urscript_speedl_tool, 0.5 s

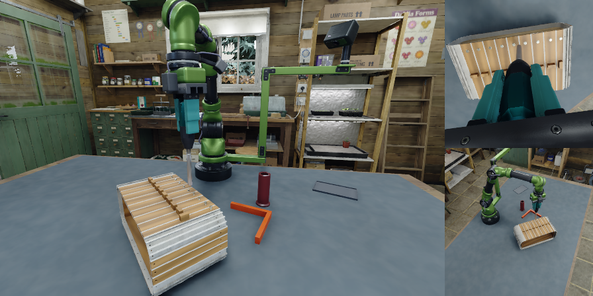R -79 75 463, 2 100 1, 62 0 -79, 31. Camera 366, 0 26 97, 100 0 0

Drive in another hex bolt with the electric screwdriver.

speedl(in_tool([-0.002, 0.023, 0.009, 0.00, 0.00, 0.00]), a=5)
rq_move(254)
